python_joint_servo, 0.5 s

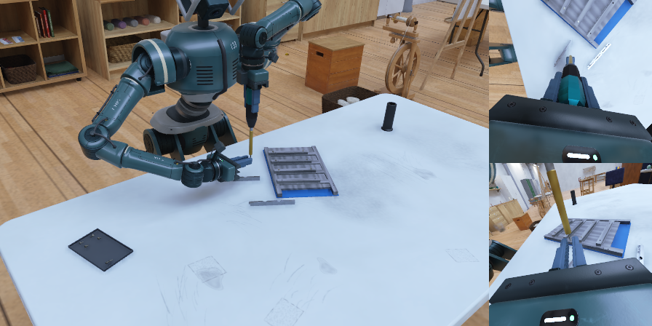R joints 39 56 -64 104 -29 48 -100, 386 -80 855, -4 99 -12, 100 4 1, 9. L joints 130 2 -107 87 -49 80 -24, 383 -66 1037, 1 0 -100, 99 -16 1, 33. Torso joints 316. Base. Camera 1356 -873 1575, -67 54 -50, 62 79 3
right.servo_j([0.674, 0.983, -1.122, 1.811, -0.507, 0.836, -1.745])
right.gripper.move(0.009)
left.servo_j([2.267, 0.027, -1.871, 1.522, -0.850, 1.392, -0.413])
left.gripper.move(0.033)
torso.move(0.316)
base.move(0.000, 0.000, 0.000)

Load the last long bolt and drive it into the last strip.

right.servo_j([0.733, 1.110, -1.145, 1.804, -0.501, 0.904, -1.532])
left.servo_j([2.245, 0.094, -1.894, 1.523, -0.880, 1.407, -0.473])
left.gripper.move(0.000)
